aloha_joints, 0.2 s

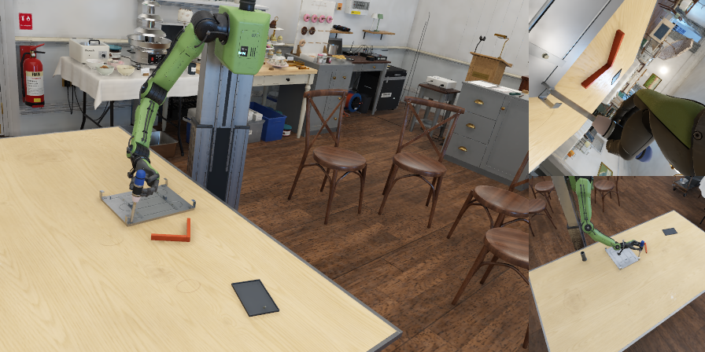R joints -12 32 65 30 -65, 464 -451 906, 83 -56 -5, 55 82 -18, 26, tips 16 28 123, 23 69 125, 6 69 124, -10 43 56. Torso joints 871. Base. Camera 1931 -653 1657, -83 38 -40, 35 93 15
[-0.217, 0.550, 1.128, 0.527, -1.142, 0.27, 0.016, 0.028, 0.123, 0.023, 0.069, 0.125, 0.006, 0.069, 0.124, -0.010, 0.043, 0.056, 0.871, 0.000, 0.000, 0.000]

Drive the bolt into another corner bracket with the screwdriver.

[-0.217, 0.553, 1.105, 0.574, -1.128, 0.12, 0.016, 0.053, 0.115, 0.022, 0.056, 0.122, 0.006, 0.057, 0.120, -0.010, 0.043, 0.056, 0.871, 0.000, 0.000, 0.000]
